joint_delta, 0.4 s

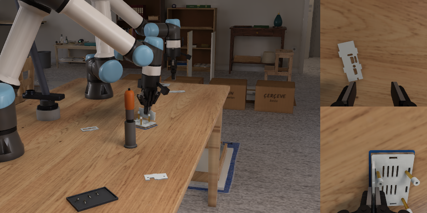R joints 36 26 101 122 87 61, 441 38 62, -11 -1 -99, -42 -91 6, 2. L joints -44 -4 132 127 86 -34, 430 575 101, 4 -6 -100, 18 -98 7, 50. Camera 910 -1527 524, -25 93 -27, 97 26 0

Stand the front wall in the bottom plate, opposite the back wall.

R500500500500500500498 L481542476535543614500
